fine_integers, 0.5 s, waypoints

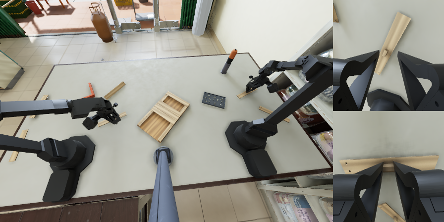R 375 -630 17, 0 0 -100, 39 -92 0, 17. L 248 274 55, 25 16 -95, -68 -67 -29, 34. Head -6 60. Camera -94 -6 652, 50 -5 -87, -10 -100 0
37540,-63010,1663,-30759,-6184,-30,1667,24804,27413,5549,-26499,11249,-2495,3362,-986,10465

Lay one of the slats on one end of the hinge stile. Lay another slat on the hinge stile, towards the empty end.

37457,-62967,1728,-30775,-6178,-3,1221,25559,28947,5749,-30600,90,-1183,3347,-981,10464
